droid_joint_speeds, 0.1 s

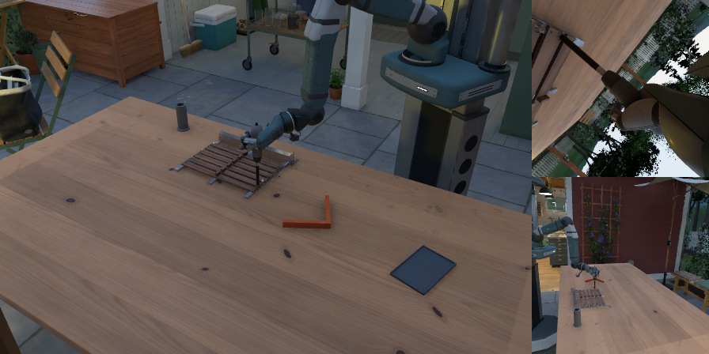R joints 8 60 116 -76 -90, 652 -120 167, 69 -71 -13, 70 71 -10, 0, tips 36 63 103, 20 37 69, 5 35 70. Torso joints 711. Base. Camera 1239 1015 880, -43 -71 -55, -85 52 -1

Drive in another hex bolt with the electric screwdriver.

[0.00, 0.00, 0.00, 0.00, 0.00, 1.00, 0.000, 0.000, 0.000, 0.000, 0.000, 0.000, 0.000, 0.000, 0.000, 0.000, 0.000, 0.000, 0.00]
